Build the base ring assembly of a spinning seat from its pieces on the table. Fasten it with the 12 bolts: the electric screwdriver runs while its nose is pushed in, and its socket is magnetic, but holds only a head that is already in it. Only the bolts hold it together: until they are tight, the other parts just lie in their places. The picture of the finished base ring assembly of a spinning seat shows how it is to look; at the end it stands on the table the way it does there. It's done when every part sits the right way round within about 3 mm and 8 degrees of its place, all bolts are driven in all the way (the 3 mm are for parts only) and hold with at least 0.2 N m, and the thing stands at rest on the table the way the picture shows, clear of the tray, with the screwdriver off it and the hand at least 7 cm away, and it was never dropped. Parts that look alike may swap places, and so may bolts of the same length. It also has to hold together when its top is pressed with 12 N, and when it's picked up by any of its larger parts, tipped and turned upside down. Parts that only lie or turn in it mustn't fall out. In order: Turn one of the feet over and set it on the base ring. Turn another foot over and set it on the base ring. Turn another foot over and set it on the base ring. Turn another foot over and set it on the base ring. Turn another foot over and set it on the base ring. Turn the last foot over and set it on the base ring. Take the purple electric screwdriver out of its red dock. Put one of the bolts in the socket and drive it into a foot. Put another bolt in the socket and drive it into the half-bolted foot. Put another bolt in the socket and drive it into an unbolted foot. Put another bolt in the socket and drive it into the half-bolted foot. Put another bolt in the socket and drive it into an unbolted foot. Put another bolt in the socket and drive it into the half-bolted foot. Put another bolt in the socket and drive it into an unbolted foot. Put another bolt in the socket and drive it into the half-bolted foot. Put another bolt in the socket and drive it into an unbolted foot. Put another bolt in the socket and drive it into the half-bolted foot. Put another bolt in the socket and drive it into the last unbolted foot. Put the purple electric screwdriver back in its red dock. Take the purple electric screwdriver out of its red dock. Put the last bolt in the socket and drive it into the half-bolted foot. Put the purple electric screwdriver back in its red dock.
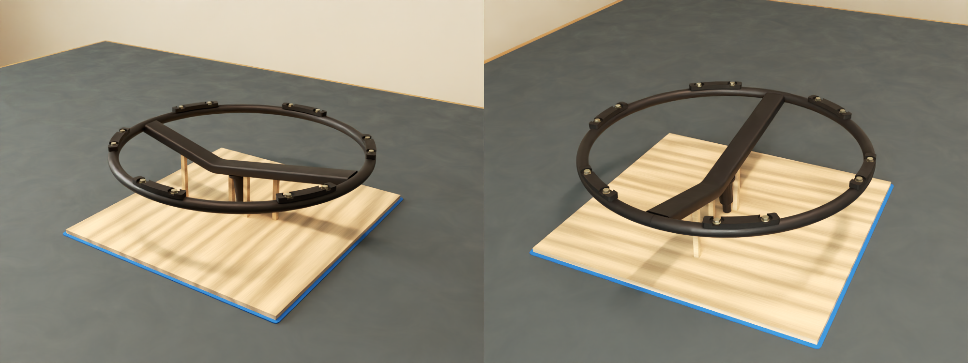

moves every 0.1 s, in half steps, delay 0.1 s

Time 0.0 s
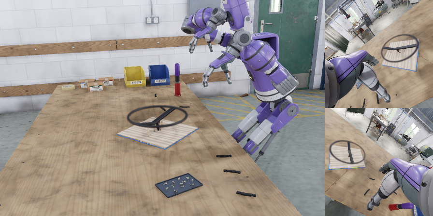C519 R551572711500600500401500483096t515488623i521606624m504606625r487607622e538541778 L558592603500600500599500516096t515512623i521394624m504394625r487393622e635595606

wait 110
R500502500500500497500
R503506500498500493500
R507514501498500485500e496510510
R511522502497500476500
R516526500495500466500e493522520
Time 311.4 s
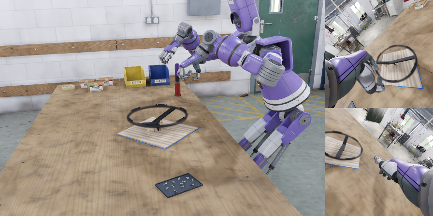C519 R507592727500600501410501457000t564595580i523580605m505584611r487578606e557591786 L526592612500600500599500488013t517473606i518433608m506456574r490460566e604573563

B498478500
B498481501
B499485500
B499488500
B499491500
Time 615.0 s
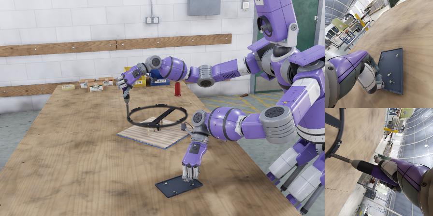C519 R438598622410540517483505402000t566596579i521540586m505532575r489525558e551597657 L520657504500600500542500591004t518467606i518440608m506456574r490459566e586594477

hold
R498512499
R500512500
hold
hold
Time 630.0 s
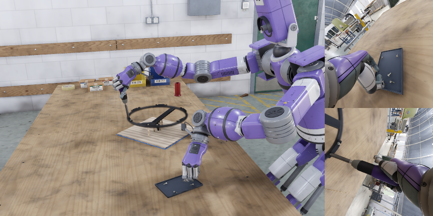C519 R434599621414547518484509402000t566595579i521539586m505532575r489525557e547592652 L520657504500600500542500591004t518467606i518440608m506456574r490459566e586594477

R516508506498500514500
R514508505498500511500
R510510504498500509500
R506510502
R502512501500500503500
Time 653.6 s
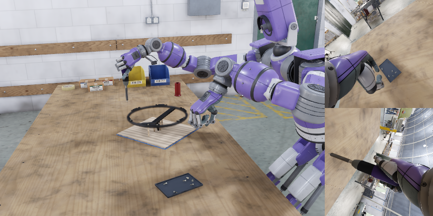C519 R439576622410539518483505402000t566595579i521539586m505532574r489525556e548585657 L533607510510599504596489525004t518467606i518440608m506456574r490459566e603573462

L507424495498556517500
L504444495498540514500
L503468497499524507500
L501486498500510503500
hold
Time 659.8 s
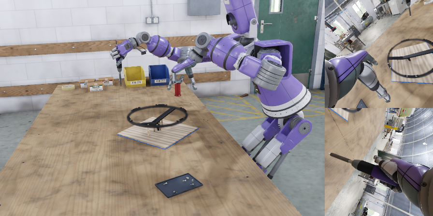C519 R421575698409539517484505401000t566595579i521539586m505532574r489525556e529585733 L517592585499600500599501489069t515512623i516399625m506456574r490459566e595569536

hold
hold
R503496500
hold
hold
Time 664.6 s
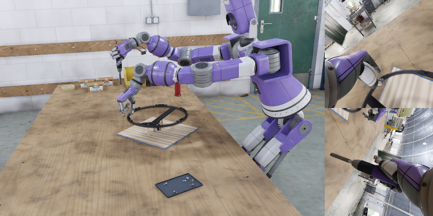C519 R420575698410539517484505401000t566595579i521539586m505532574r489525556e529585733 L451631618509600503594490532011t515472624i515435626m506456574r490459566e540581596

hold
hold
hold
hold
hold
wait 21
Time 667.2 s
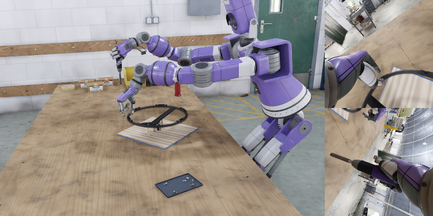C519 R420575698410539517484505401000t566595579i521539586m505532574r489525556e529585733 L451631618509600503594490532011t515472624i515435626m506456574r490459566e540581596

hold
hold
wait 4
L500504500
L500510500
L500516500501500498500
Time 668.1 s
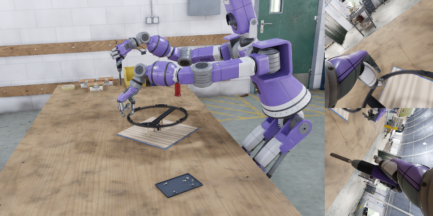C519 R420575698410539517484505401000t566595579i521539586m505532574r489525556e529585733 L451632618509600503594490531011t515472624i515435626m506456574r490459566e540581596

L500520503
L500520503
L499516502
L500512500
L502510501
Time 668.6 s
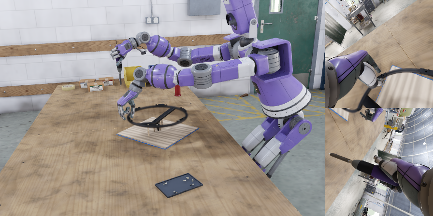C519 R420575698410539517484505401000t566595579i521539586m505532574r489525556e529585733 L451636618510599503594489531011t515472624i515435626m506456574r490459566e540583598

L502508501
hold
L500502500
hold
hold
L502500501
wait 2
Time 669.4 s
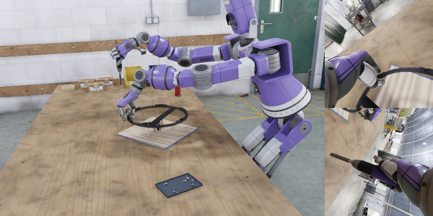C519 R420575698410539517484505401000t566595579i521539586m505532574r489525556e529585733 L451638618510599503594489531011t515472624i515435626m506456574r490459566e540584598

L501500498
hold
hold
L500500500
hold
hold
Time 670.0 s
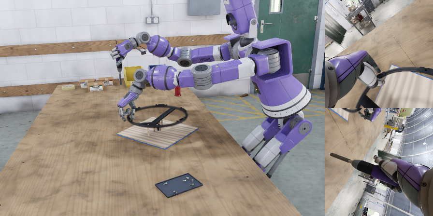C519 R420575698410539517484505401000t566595579i521539586m505532574r489525556e529585733 L451638618510599503594489532011t515472624i515435626m506456574r490459566e541584598

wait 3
Lt500498500i500503500
Lt500495500i500505500
Lt500495500i500506500
Lt500495500i500506500
Lt500496500i501506500
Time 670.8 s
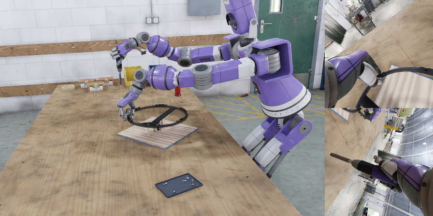C519 R420575698410539517484505401000t566595579i521539586m505532574r489525556e529585733 L451638618510599503594489531005t515468624i515440626m506456574r490459566e541584598

Lt500501500i501506500
Lt500498499i500503499
Lt501492498i501508497m500500499r500500499
Lt501486496i502512495m500500497r500500497
Lt502484495i503514495
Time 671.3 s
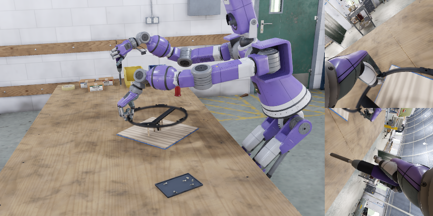C519 R420575698410539517484505401000t566595579i521539586m505532574r489525556e529585733 L451638618510599503594489531002t515467624i516444626m506456574r490459566e540584598

Lm500500497r500500497
Li502514495m500500497r500500497
Lm500500497
L500500500m500500497r500500497
L500494500t502485495m500500497r500499497
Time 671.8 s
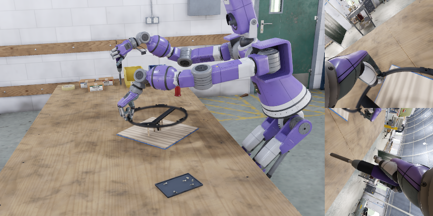C519 R420575698410539517484505401000t566595579i521539586m505532574r489525556e529585733 L451638618510599503594490532001t515466624i516444626m506456569r490459561e541584598

Lm500500497
Lm500500497r500499497
Lt501484495i502512495m500500497
L500504500t502484495r500499498
Lm500499498
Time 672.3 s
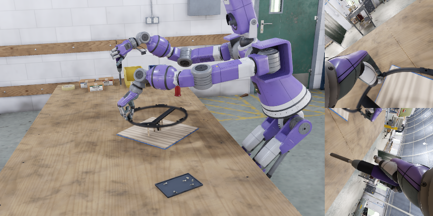C519 R420575698410539517484505401000t566595579i521539586m505532574r489525556e529585733 L451637618510599503594490531000t515466624i516446625m507456564r490458557e541584598

Lt502484495r500499499
Li502510496
hold
hold
hold
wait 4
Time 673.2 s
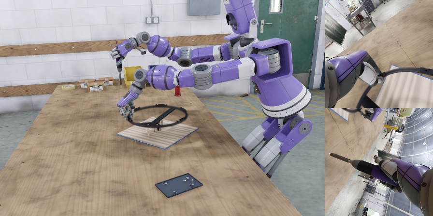C519 R420575698410539517484505401000t566595579i521539586m505532574r489525556e529585733 L451637618510599503594490532001t515467625i517447625m507455563r490457555e540584598

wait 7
Li501509497
hold
hold
Lt503483494i502510496
hold
hold
Lt502484495
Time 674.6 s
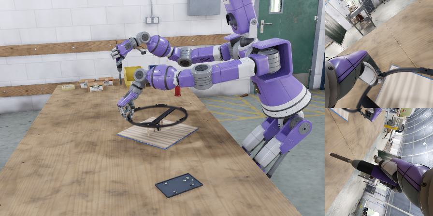C519 R420575698409539517484505401000t566595579i521539586m505532574r489525556e529585733 L451637618510599503594490531000t515466624i517446625m507455563r490457555e541584598

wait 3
Lt503479492i502513495r500500501
Lt504471487i504521490
Lt504470487i504522489
hold
Lt505470487r500500499
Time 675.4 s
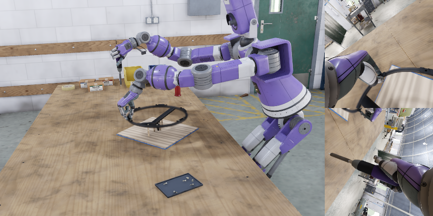C519 R421575698409539517484505401000t566595579i521539586m505532574r489525556e529585733 L451637618510599503594490531000t515465624i517448624m507455563r490457556e541584598

Lt505470486
hold
hold
Lt505471487i504521490
hold
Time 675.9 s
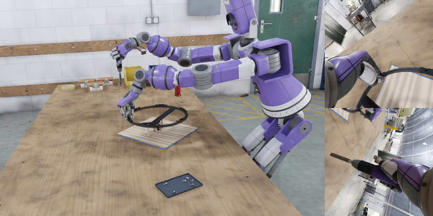C519 R420575698409539517484505401000t566595579i521539586m505532574r489525556e529585733 L451637618510599503594490531000t515465624i517448624m507455563r490457555e541584598

hold
hold
hold
hold
hold
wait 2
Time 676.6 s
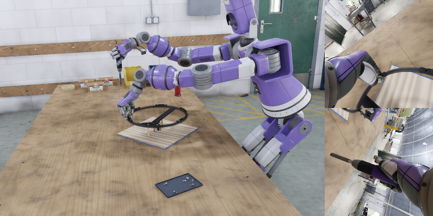C519 R420575698409539517484505401000t566595579i521539586m505532574r489525556e529585733 L451637618510599503594490531000t515465624i517448624m507455563r490457555e541584598

hold
Lt506462480i506528484
Lt507459477i507531481
Lt507459476
Li507531481
hold
Lt507460477
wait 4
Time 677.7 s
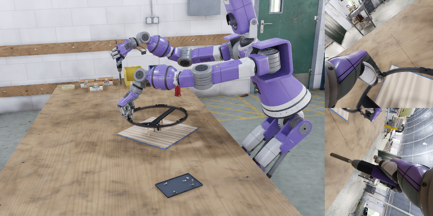C519 R421575698409539517484505401000t566595579i521539586m505532574r489525556e529585733 L451637618510599503594490531000t515464624i517448624m507455563r490457555e541584598

hold
hold
Lt507459476
hold
Lt507460477
hold
hold
Lt507459476
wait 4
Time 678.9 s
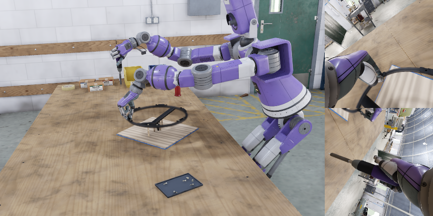C519 R421575698409539517484505401000t566595579i521539586m505532574r489525556e529585733 L451637618510599503594490531000t515464624i517448624m507455563r490457555e541584598

hold
hold
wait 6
Lt508459476
hold
Li507530482
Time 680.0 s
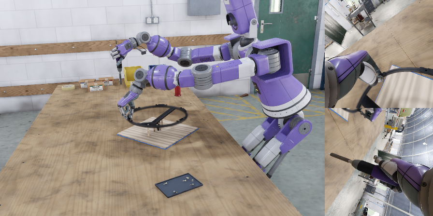C519 R421575698409539517484505401000t566595579i521539586m505532574r489525556e529585733 L451637618510599503594490531000t516464624i517448624m507455563r490457555e541584598

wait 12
Lt505468485i505524488
Lt502488496i502508497
Lt500501500i500499500
Lt500501500i500499500
Lt500501500i499498500
Lt500501500i499498500
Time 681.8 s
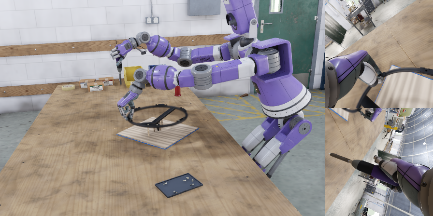C519 R420575698410539517484505401000t566595579i521539586m505532574r489525556e529585733 L451637618510599503594490531002t515467625i517446625m507455563r490457555e540584598

Lt500504500i499494500m500500502r500501502
Lt500506499i499489500m500499504r500501505
Lt500504499i499489500m500500505r500502507
Lt500501500i499494501m500502507r500502507
Lr500501505
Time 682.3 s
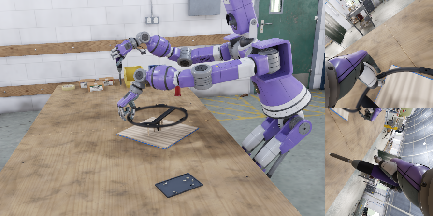C519 R420575698410539517484505401000t566595579i521539586m505532574r489525556e529585733 L451638618510599503594489531013t515473624i515434625m507455569r490459562e540584598

Lm500501504
Lr500500502
Lm500500502
Lm499500502
hold
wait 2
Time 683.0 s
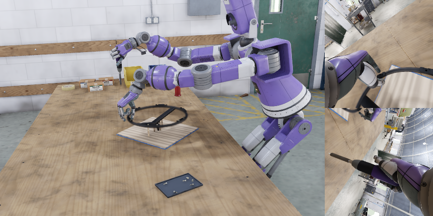C519 R420575698410539517484505401000t566595579i521539586m505532574r489525556e529585733 L451638618510599503594489531011t515472624i515434626m506457574r490460566e540584598

hold
hold
hold
hold
hold
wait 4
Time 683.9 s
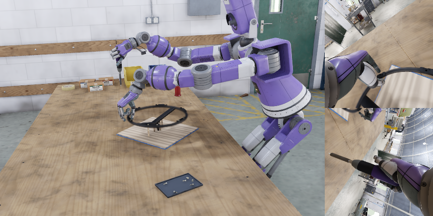C519 R420575698410539517484505401000t566595579i521539586m505532574r489525556e529585733 L451638618510599503594489531011t515472624i515434626m506457574r490460566e540584598

hold
hold
hold
hold
hold
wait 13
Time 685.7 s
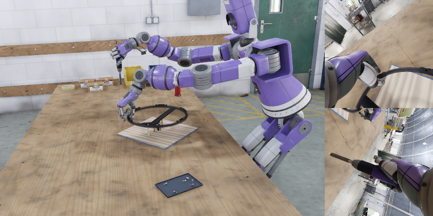C519 R420575698410539517484505401000t566595579i521539586m505532574r489525556e529585733 L451638618510599503594489531011t515472624i515434626m506457574r490460566e540584598

hold
hold
hold
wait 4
L500492500
L502484501
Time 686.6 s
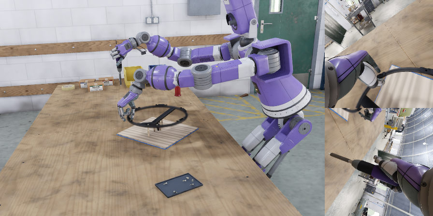C519 R420575698410539517484505401000t566595579i521539586m505532574r489525556e529585733 L451638618510599503594489531011t515472624i515434626m506457574r490460566e540584598

L500478503510502501500
L497482503521504500500
L495490503538508502500
L495498506548510503500
L495504506548510503500
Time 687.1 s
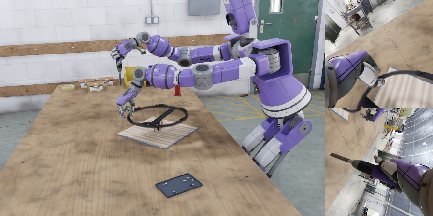C519 R420575698409539517484505401000t566595579i521539586m505532574r489525556e529585733 L450634620510597521596485525011t515472624i515434626m506457574r490460566e542585593

L496508505538508502500
L499514504523504501500
L500516503
L502516501
L501512498
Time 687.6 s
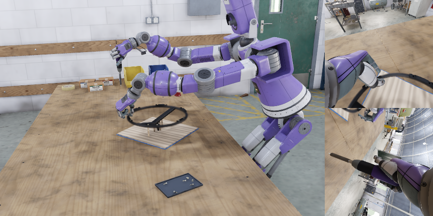C519 R420575698410539517484505401000t566595579i521539586m505532574r489525556e529585733 L450636622510590543597481517011t515472624i515434626m506457574r490460566e543588592

L501508498
hold
hold
hold
hold
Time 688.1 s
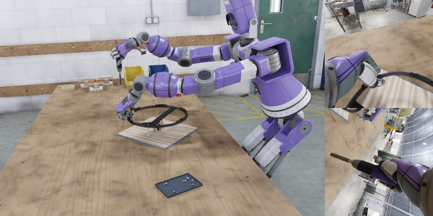C519 R420575698410539517484505401000t566595579i521539586m505532574r489525556e529585733 L450638622510590543597481517011t515472624i515434626m506457574r490460566e543589592

hold
hold
hold
hold
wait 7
Lt500496500i501506500
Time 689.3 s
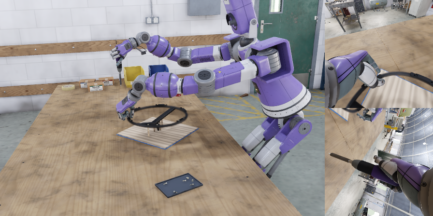C519 R420575698410539517484505401000t566595579i521539586m505532574r489525556e529585733 L450638622510590543597481517011t515472624i515434626m506457574r490460566e543589592

Lt500495500
Li501507500
Lt499496500i500507500
Lt499501500i500506500
Lt500501500i501506500
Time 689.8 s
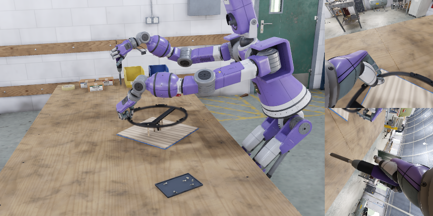C519 R420575698410539517484505401000t566595579i521539586m505532574r489525556e529585733 L450638622510590543597481517004t515468625i516442627m506457574r490460566e543589592

Lt501490497i502510496m500500499r500500499
L502502501t503476491i504522489m501500497r500500497
Lt505463483i507533480
Lt506459478i508537476m500500497r500500497
Lt506459478i506533479m500500497r500500497
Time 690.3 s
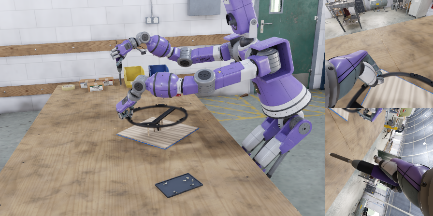C519 R420575698410539517484505401000t566595579i521539586m505532574r489525556e529585733 L450638622510590543597481517000t514466624i517449624m506457571r490460563e543589592

Lm500500497
Lm500500497r500499497
Lm500500497r500499497
Lm500500497
Lt508460478m500500497r500499497
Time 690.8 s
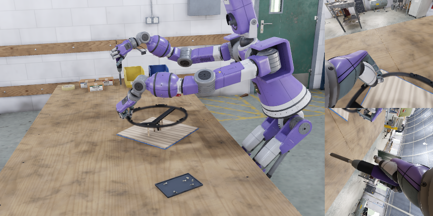C519 R420575698410539517484505401000t566595579i521539586m505532574r489525556e529585733 L450638622510590543597481517000t514466624i517448624m506456566r490459558e543589592

Lm500500497
Lm500499498r500499498
Lr500499499
Lm500499499
hold
Li507532480
Lt508460478
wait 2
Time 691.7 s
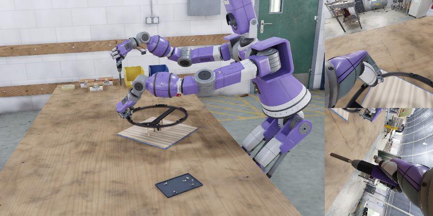C519 R420575698410539517484505401000t566595579i521539586m505532574r489525556e529585733 L450638622510590543597481517000t514466624i517448624m506455563r490457556e543589592

Li507531480
hold
hold
Lt509460477
hold
hold
Lt509460478
Li507531481
hold
hold
Lt509460477
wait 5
